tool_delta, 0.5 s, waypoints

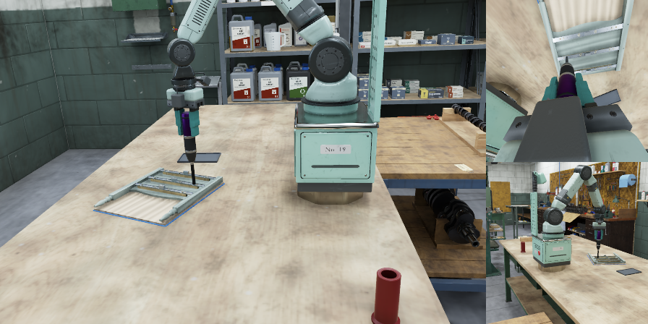R -173 330 1229, 1 100 0, -89 1 46, 34. Camera 1284, -2 33 94, 100 5 0

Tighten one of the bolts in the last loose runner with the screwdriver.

R500500504500500500466
